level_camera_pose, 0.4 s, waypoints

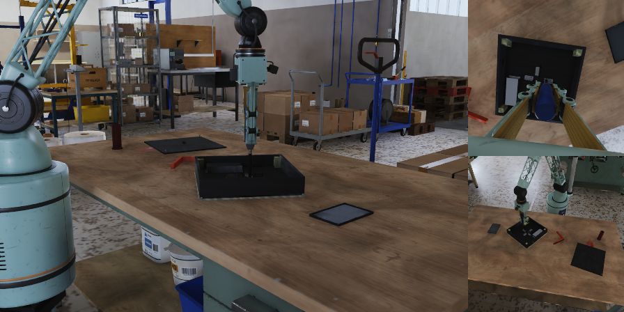R 51 253 1420, 1 100 1, 13 1 -99, 31. Base. Camera 419, 0 22 98, 100 0 0
R513563605501600501513501401031 B500500500

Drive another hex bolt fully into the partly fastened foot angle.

R512565605501600500512500401021
